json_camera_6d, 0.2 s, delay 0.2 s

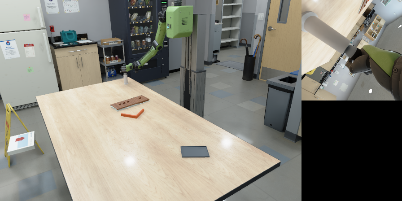R -322 -317 2347, -99 2 12, -10 42 -90, 0, tips 35 64 103, 20 38 67, 5 37 66, -10 36 59. Base. Camera 778, -4 -92 -40
{"arm": {"position": [-0.322, -0.317, 2.347], "rotation": [0.071, 0.909, 0.411, -0.097, 0.417, -0.904], "gripper": 0.000, "thumb": [0.035, 0.064, 0.103], "index": [0.020, 0.038, 0.067], "middle": [0.005, 0.037, 0.066], "ring": [-0.010, 0.036, 0.059]}, "base": [0.000, 0.000, 0.000]}

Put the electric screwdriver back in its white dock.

{"arm": {"position": [-0.322, -0.314, 2.349], "rotation": [0.075, 0.906, 0.417, -0.106, 0.423, -0.900], "gripper": 0.000, "thumb": [0.035, 0.065, 0.101], "index": [0.021, 0.044, 0.058], "middle": [0.006, 0.048, 0.060], "ring": [-0.010, 0.044, 0.054]}, "base": [0.000, 0.000, 0.000]}
